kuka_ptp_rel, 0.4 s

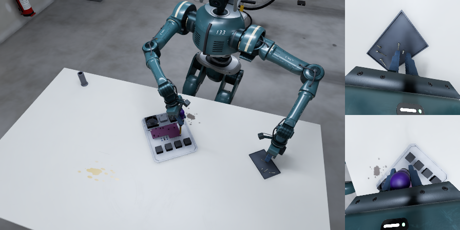R joints 81 0 -82 56 -82 78 125, 523 105 162, -12 38 -92, 95 30 0, 32. L joints 59 86 -86 87 -91 55 -89, 386 553 26, 14 0 -99, -99 1 -14, 16. Torso joints 375. Base. Camera 1160 492 1136, -51 -36 -78, -58 82 0

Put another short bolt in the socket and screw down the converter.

R: PTP_REL {A1 -0.17, A2 -0.12, A3 -0.07, A4 -0.38, A5 -0.04, A6 -0.13, A7 -0.32}
R: GRIP(0.0)
